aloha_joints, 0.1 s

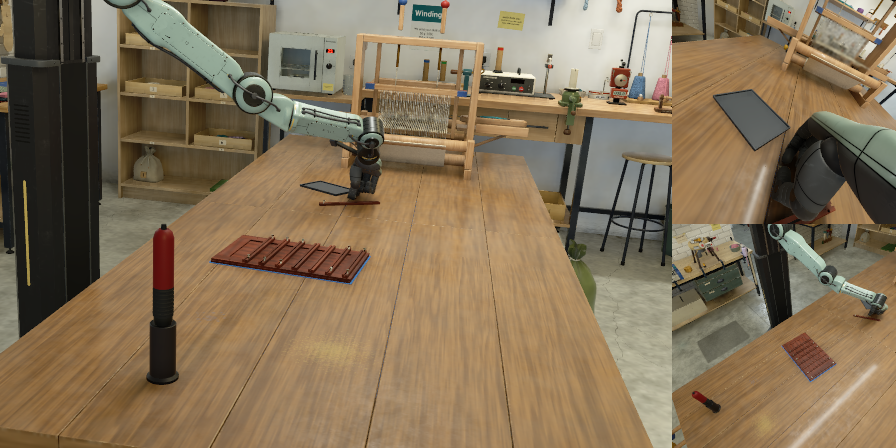R joints -30 47 34 38 -74 -65, 582 439 -2, -20 -2 -98, 0 100 -2, 0, tips 22 43 128, 24 70 130, 8 53 85, -13 49 78. Torso joints 610. Base. Camera 1140 -1741 566, -26 93 -28, 96 29 7
[-0.516, 0.818, 0.586, 0.656, -1.288, -1.142, 0.00, 0.022, 0.043, 0.128, 0.024, 0.070, 0.130, 0.008, 0.053, 0.085, -0.013, 0.049, 0.078, 0.610, 0.000, 0.000, 0.000]

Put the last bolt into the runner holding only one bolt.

[-0.516, 0.822, 0.578, 0.657, -1.286, -1.144, 0.00, 0.022, 0.043, 0.128, 0.024, 0.070, 0.130, 0.008, 0.053, 0.088, -0.013, 0.048, 0.080, 0.610, 0.000, 0.000, 0.000]
